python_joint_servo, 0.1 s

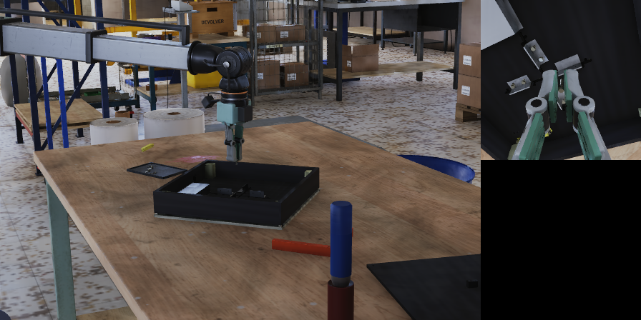R joints 45 85 252 252 0 -87 19, 725 -676 111, -2 3 -100, 90 43 0, 6. Torso joints 685. Base. Camera 24 -2450 583, 36 90 -25, 92 -38 -2
arm.servo_j([0.787, 1.491, 0.252, 0.252, 0.001, -1.522, 0.339])
arm.gripper.move(0.006)
torso.move(0.685)
base.move(0.000, 0.000, 0.000)

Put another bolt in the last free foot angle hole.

arm.servo_j([0.793, 1.490, 0.261, 0.261, 0.009, -1.533, 0.551])
arm.gripper.move(0.000)
